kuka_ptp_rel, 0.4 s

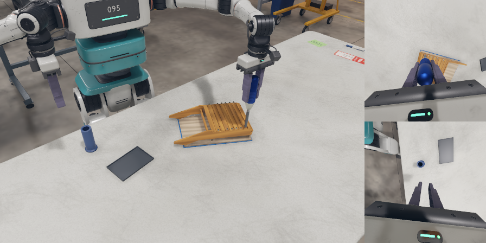R joints 85 65 -64 121 -81 109 -33, 369 -290 271, 0 0 -100, 100 0 0, 22. L joints 93 37 -87 60 -91 94 -155, 595 313 210, 1 0 -100, 3 -100 0, 37. Torso joints 367. Base. Camera 1227 -339 809, -67 39 -63, 51 86 0

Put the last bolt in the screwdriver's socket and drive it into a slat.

L: GRIP(27.2)
